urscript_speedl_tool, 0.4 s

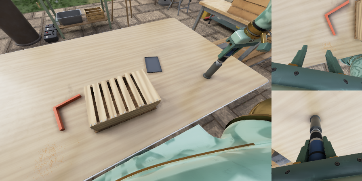R 444 315 416, -3 98 20, -99 0 -16, 32. L -435 219 89, 1 100 -1, 99 -1 -10, 50. Base. Head -24 57. Camera 466, 0 84 55, 100 0 0

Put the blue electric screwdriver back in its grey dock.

speedl(in_tool([0.000, 0.000, 0.002, 0.00, 0.00, 0.00]), a=5) # right
rq_move(125) # right
speedl(in_tool([0.000, 0.000, 0.000, 0.00, 0.00, 0.00]), a=5) # left
rq_move(138) # left
set_base([0.000, 0.000, 0.000])
set_head([0.00, 0.00])
